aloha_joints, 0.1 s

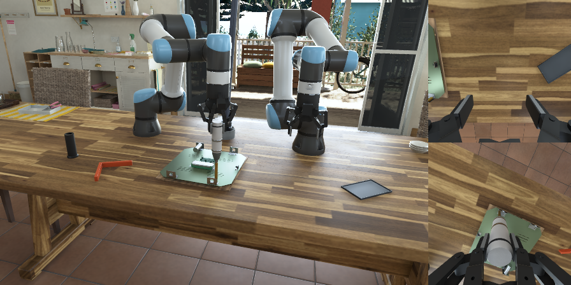R joints 36 28 71 99 90 14, 536 93 997, 0 -1 -100, 37 -93 1, 35. L joints -16 -19 127 109 90 -16, 419 381 961, 1 0 -100, 0 100 0, 85. Camera 1522 347 1338, -90 -24 -37, -26 96 1
[-0.272, -0.328, 2.222, 1.898, 1.570, -0.271, 1.00, 0.632, 0.490, 1.234, 1.720, 1.575, 0.251, 0.41]

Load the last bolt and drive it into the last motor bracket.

[-0.272, -0.328, 2.222, 1.898, 1.570, -0.271, 1.00, 0.632, 0.490, 1.237, 1.724, 1.575, 0.251, 0.27]
